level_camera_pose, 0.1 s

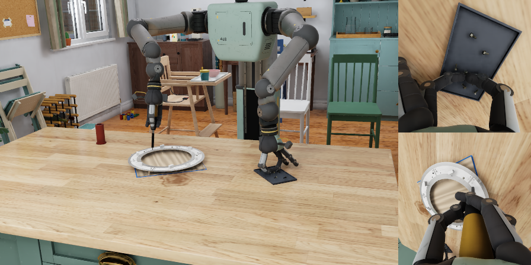R -213 493 1804, -7 95 -29, 7 30 95, 21, tips 0 -3 143, 23 -8 140, 0 36 147, -23 -9 140. L 249 619 1532, 7 99 -8, -81 1 -59, 0, tips 0 10 129, 23 -102 129, 0 -6 131, -23 -99 132. Base. Camera 622, -1 28 96, 100 4 0
R447623701493595471507530595021t500500500i500500500m500500500r500500500 L562655633507599492419501441000t500500500i500500500m500500500r500500500 B500500500

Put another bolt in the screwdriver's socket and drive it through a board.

R447624702493595471507529595006t500517490m500472492r500501501 Lt500496500m500502500r500496496
